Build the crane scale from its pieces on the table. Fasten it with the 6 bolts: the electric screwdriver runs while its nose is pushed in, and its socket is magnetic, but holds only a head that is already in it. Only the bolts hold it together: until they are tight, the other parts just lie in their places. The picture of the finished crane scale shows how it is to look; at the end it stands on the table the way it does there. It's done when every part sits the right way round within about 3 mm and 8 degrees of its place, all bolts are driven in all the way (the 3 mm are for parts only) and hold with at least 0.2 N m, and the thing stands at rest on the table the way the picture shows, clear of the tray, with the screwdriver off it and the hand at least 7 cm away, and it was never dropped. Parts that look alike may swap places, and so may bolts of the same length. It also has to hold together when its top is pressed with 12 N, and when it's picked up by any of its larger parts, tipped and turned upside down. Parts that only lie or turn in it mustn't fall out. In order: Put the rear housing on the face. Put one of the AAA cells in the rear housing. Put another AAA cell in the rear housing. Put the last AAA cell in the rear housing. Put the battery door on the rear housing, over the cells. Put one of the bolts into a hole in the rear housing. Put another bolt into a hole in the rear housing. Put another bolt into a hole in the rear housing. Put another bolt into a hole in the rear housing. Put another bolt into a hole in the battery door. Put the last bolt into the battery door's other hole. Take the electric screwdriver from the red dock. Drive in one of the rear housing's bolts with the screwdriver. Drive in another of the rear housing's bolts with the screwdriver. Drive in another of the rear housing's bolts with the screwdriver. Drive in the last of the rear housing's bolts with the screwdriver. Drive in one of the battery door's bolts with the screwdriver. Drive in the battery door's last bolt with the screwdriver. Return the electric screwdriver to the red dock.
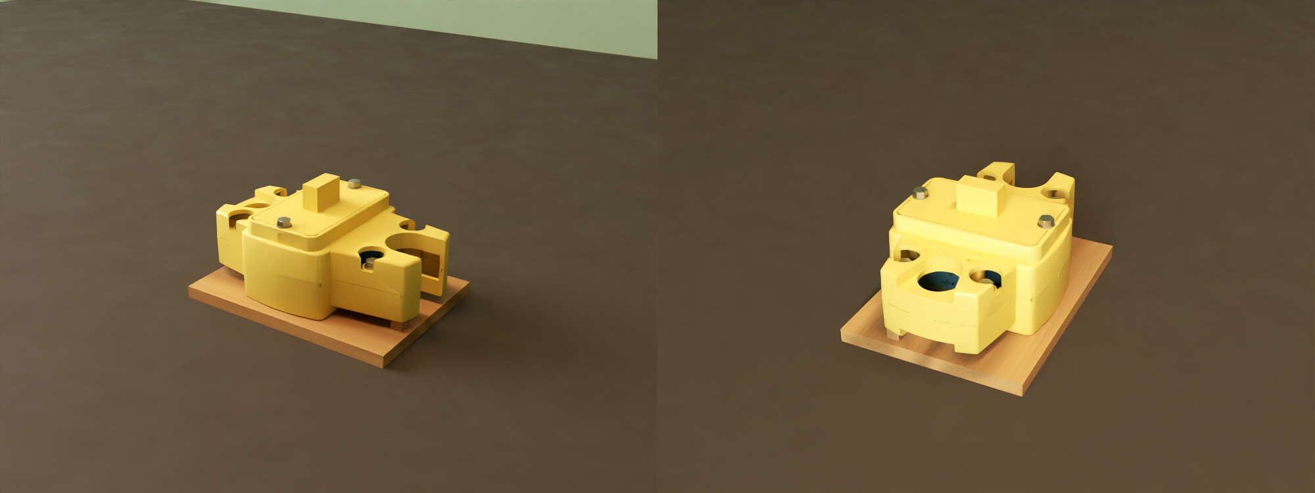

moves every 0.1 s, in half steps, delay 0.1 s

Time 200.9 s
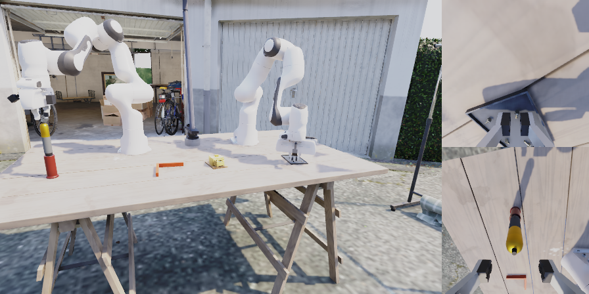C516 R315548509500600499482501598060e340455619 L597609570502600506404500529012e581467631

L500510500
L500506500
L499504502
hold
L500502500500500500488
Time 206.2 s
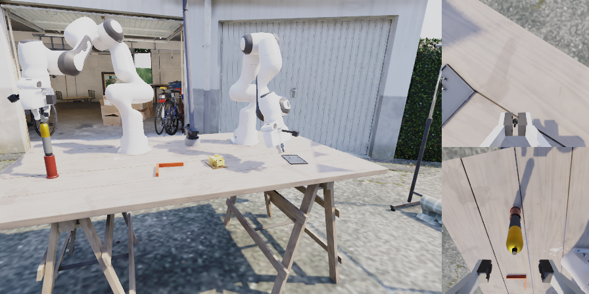C516 R315548509500600499482501598060e340455619 L571590544534592479446502416006e547459626

L438490463490430474500
L431490467492428470500
R500500500 L426488474494428469500
L421490480499426469500
L418490487502426470500
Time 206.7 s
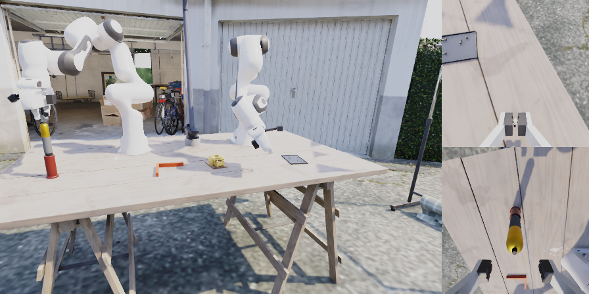C516 R315548509500600499482501598060e340455619 L554587536562578506509500400006e531465618

L415490495509426471500
L410490499512426473500
L408494505516426474500
L410494510520426476500
L412494515522424479500
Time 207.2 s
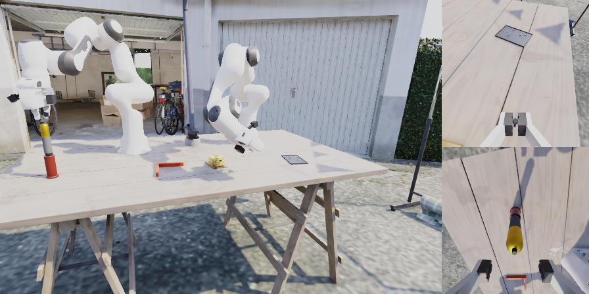C516 R315548509500600499482501598060e340455619 L532584535559560554569497428006e518485603

L415496519525424483500
L418496522527424488500
L418498527528422491500
L418498531530422496500
L418502531530422501500
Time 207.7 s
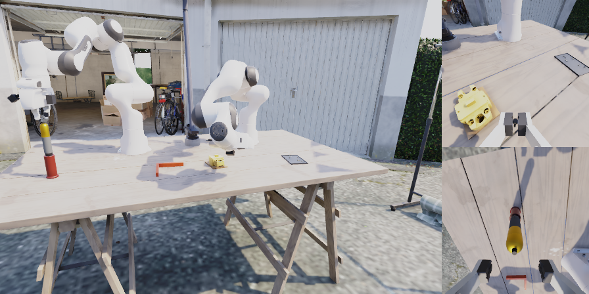C516 R315548509500600499482501598060e340455619 L510583541515540591599494487006e520509592

L419510529529420504500
L428522525525426507500e529484498
L444540517518442508500
L464548508510460507500
R500500500 L483546503504478506500
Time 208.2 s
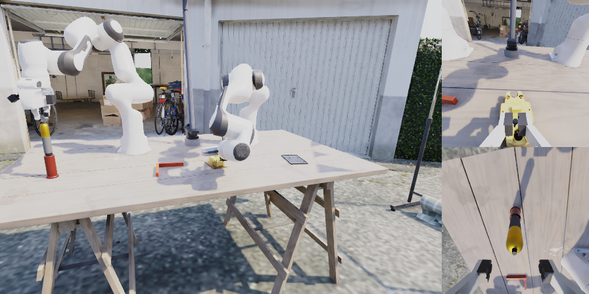C516 R315548509500600499482501598060e340455619 L494591547464522591592493538006e526510590

L494534499500490504500
L499524497
L499512497
L498506499
hold
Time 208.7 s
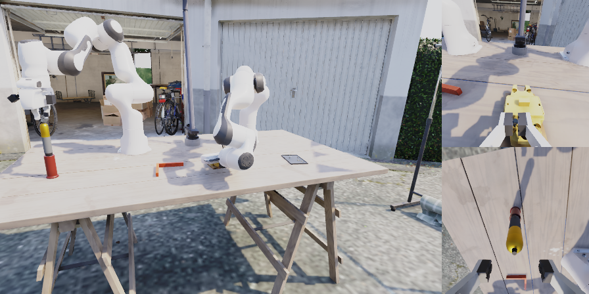C516 R315548509500600499482501598060e340455619 L493596547460521589591495542006e527513589

hold
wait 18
L500504500
L500508500
L500512500
L501510498500498500500
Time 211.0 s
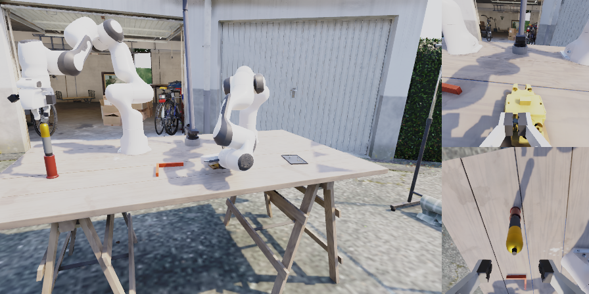C516 R315548509500600499482501598060e340455619 L493598547460521589591495542006e527514589

L500508500
L500508500
L499506502
L500504500
L500502500
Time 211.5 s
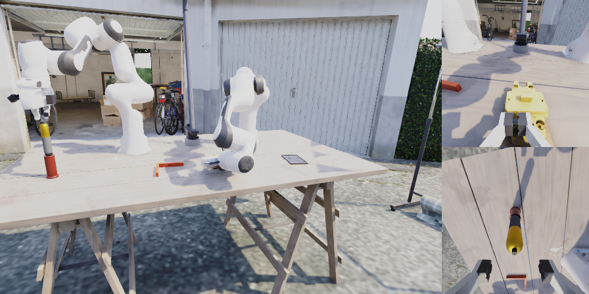C516 R315548509500600499482501598060e340455619 L493599547459521589590495543006e527515589

hold
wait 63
L500502500500500500515
L500502500500500500504
hold
hold
